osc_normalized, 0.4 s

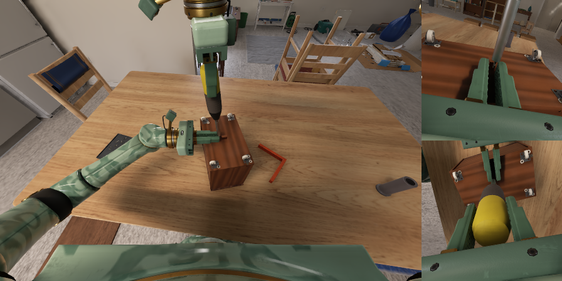R 436 1 385, -1 -5 -100, 99 13 -1, 37. L 439 -16 194, 5 -100 -3, -100 -5 0, 10. Base. Head 0 54. Camera 156 0 563, 59 0 -81, 0 -100 0

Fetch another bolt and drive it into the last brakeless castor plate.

[0.005, -0.066, 0.103, 0.103, 0.007, -0.001, 1.00, 0.000, 0.000, 0.000, 0.000, 0.000, 0.000, 0.82, 0.000, 0.000, 0.000, 0.000, 0.000]
